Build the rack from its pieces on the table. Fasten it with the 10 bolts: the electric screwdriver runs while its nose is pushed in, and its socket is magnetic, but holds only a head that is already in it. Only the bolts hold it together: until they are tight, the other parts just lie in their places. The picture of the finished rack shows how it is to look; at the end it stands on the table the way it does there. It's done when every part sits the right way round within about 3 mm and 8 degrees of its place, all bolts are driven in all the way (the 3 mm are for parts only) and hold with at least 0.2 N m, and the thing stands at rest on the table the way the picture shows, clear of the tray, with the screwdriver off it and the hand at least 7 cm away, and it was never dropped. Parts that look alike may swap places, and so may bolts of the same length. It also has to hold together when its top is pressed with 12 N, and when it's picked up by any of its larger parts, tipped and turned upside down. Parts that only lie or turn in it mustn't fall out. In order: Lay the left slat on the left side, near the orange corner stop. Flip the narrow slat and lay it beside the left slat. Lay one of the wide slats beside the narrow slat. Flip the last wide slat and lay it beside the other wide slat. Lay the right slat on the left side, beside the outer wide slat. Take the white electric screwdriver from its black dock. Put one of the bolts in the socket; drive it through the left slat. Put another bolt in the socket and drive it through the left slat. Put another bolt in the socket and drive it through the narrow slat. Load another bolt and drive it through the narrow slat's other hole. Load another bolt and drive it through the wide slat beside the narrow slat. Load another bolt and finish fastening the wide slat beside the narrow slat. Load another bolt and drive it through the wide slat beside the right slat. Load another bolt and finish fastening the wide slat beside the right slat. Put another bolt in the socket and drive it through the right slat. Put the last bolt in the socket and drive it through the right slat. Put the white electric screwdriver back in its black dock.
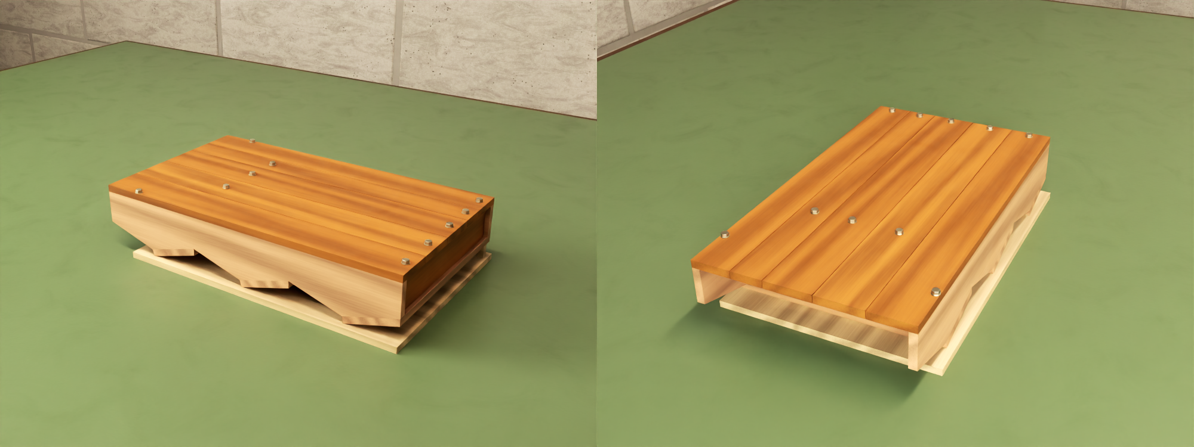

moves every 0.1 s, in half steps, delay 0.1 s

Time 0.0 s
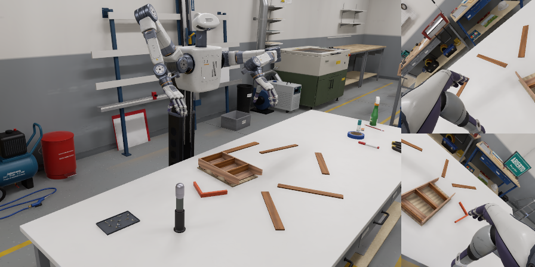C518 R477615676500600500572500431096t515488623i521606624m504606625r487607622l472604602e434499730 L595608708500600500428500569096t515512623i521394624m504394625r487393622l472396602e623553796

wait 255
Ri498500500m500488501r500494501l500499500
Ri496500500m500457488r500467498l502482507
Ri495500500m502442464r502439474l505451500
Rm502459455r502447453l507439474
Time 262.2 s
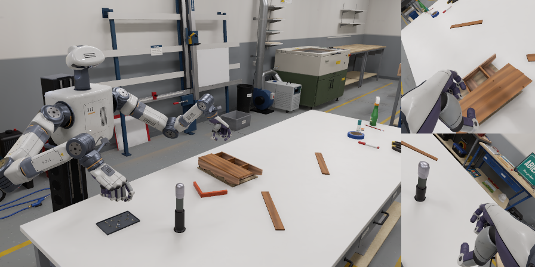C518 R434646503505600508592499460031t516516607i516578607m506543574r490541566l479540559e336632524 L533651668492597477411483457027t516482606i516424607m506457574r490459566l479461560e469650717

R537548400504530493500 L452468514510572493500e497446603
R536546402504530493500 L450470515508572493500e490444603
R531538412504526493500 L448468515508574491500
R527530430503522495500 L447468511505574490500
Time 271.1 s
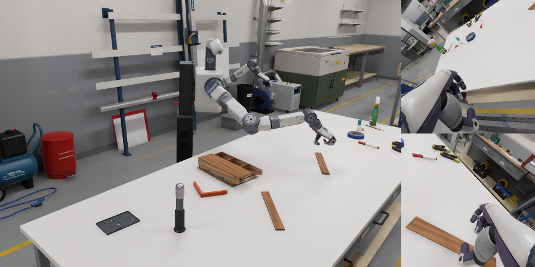C518 R689671709507598516598496479031t516516607i516578607m506543574r490541566l479540559e581640711 L639634914500600500406500534027t516482606i516424607m506457574r490459566l479461560e562635959

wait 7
R501508504
R502520508
R504542513
R505562517
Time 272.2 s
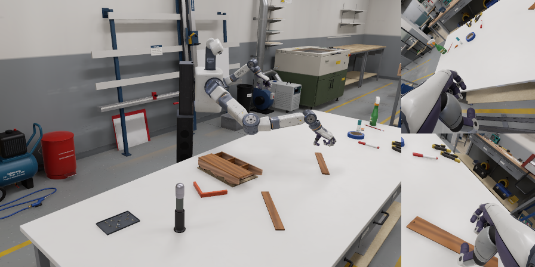C518 R689674710507598516598496479031t516516607i516578607m506543574r490541566l479540559e581641711 L639634914500600500406500534027t516482606i516424607m506457574r490459566l479461560e562635959

R506576521
R504578522
R501570516500502500500
R500558513
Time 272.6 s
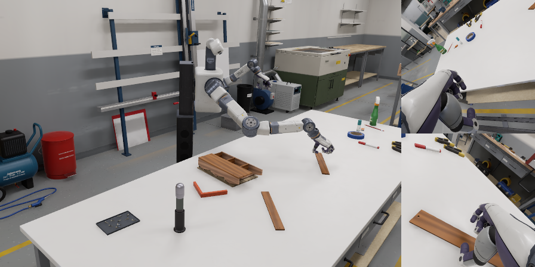C518 R690688714507598516598497479031t516516607i516578607m506543574r490541566l479540559e581646715 L640634914500600500406500534027t516482606i516424607m506457574r490459566l479461560e562635959

R499540504
R501524502
hold
R500504500
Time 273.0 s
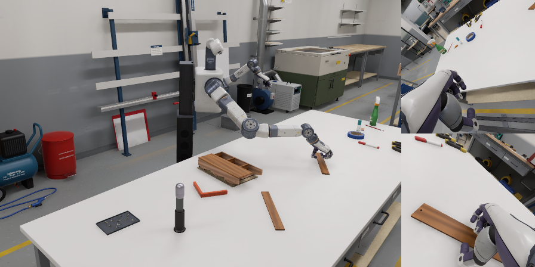C518 R690695715507598516598497478031t516516607i516578607m506543574r490541566l479540559e580649717 L639634914500600500406500534027t516482606i516424607m506457574r490459566l479461560e562635959

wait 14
R500504500
R500508500
R501510502
R501510502
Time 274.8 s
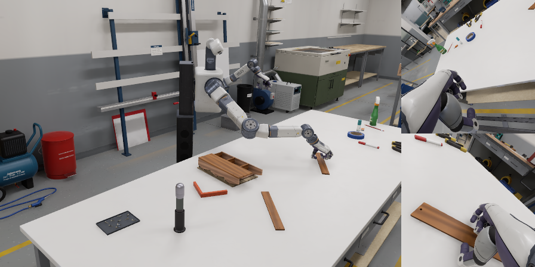C518 R690696715507598516598496478031t516516607i516578607m506543574r490541566l479540559e580650717 L639634914500600500406500534027t516482606i516424607m506457574r490459566l479461560e562635959

R500512500
R499514498
R501512498
R502512499
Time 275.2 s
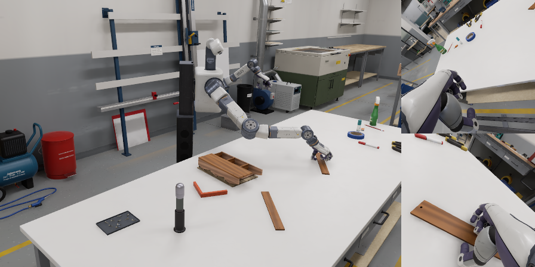C518 R690698715507598516598497478031t516516607i516578607m506543574r490541566l479540559e581650718 L639634914500600500406500534027t516482606i516424607m506457574r490459566l479461560e562635959

R500500500
hold
hold
hold
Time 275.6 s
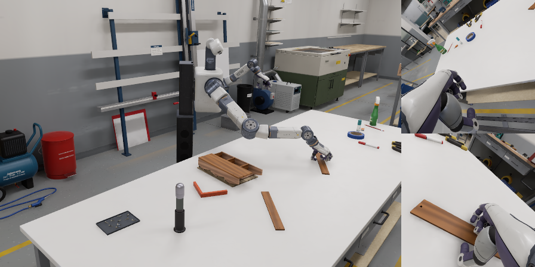C518 R690699715507598516598497478031t516516607i516578607m506543574r490541566l479540559e581650718 L639634914500600500406500534027t516482606i516424607m506457574r490459566l479461560e562635959

hold
hold
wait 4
Rt500501500i500498500
Rt501507499i501493498m500500499r500500498l500500499
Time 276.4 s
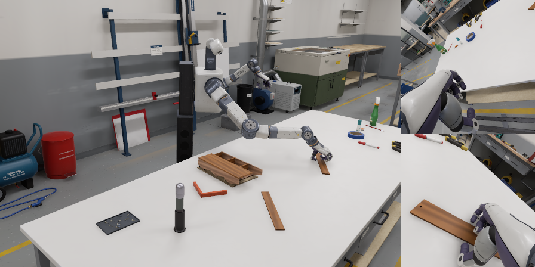C518 R690699715507598516598497478030t516516607i516578607m506543574r490541566l479540559e581650718 L639634914500600500406500534027t516482606i516424607m506457574r490459566l479461560e562635959

Rt501513497i502487496m500500497r500500497l500500497
R500502500t502518495i503484495
R500504500m500500497r499500497l501501498
R500506500t501515495i502486495m500500497r499500497l501501498
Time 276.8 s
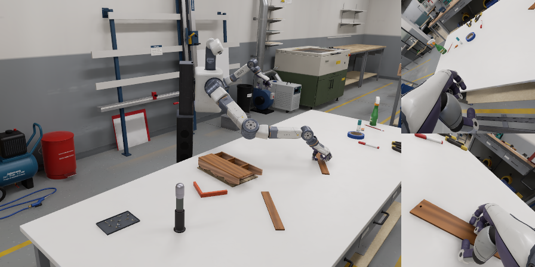C518 R690699714507598516598496478021t517522606i518572606m506544571r490541563l479540556e581650718 L639634914500600500406500534027t516482606i516424607m506457574r490459566l479461560e562635959

Rm500500497r500500497l500501498
R502508499t500513496i501488497m500500497r500500497l500500498
Rt501510497i501491498m500500497l500500498
R500510500t500508498i500493499m500500497r500501497l500501498
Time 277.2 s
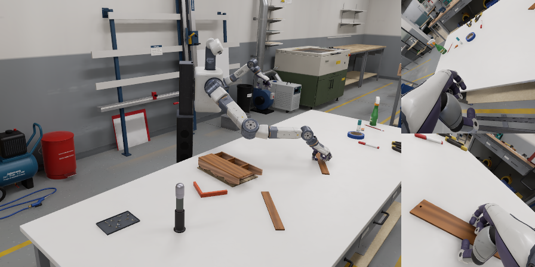C518 R690699714508598516598496478021t517522606i517571606m506544567r490541559l479541554e581650718 L639634915500600500406500534027t516482606i516424607m506457574r490459566l479461560e562635959

R500510500t500512496i501490497m500500497l500501498
Rt501517494i502485494m500501498
R500508500i503484494r500501499
Rt502518494m500501499
Rt501518494r500501499l500500499
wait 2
